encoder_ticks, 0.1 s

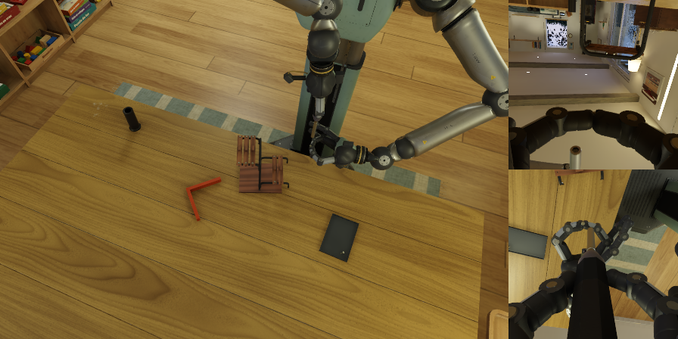R joints 118 11 -101 115 -67 23 -2, 392 39 377, -5 9 -99, -95 -32 2, 21, tips 0 -22 145, 23 77 145, 0 17 145, -23 78 145. L joints 41 56 -99 104 17 36 -46, 405 41 203, 18 -98 0, 98 18 0, 0, tips 0 8 128, 23 -88 141, 0 -6 130, -23 -80 144. Torso joints 836. Base. Camera 1106 123 1143, -50 -20 -85, -37 93 0
3386,2176,893,3354,1289,2312,2025,21,0,-22,145,23,77,145,0,17,145,-23,78,145,2515,2690,924,3227,2241,2455,1530,0,0,8,128,23,-88,141,0,-6,130,-23,-80,144,836,0,0,2048

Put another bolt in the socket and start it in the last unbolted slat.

3380,2174,887,3349,1291,2306,2019,7,0,-2,137,23,77,145,0,-13,128,-23,78,145,2515,2690,924,3227,2241,2455,1530,0,0,5,125,23,-90,139,0,-3,129,-23,-81,144,836,0,0,2048
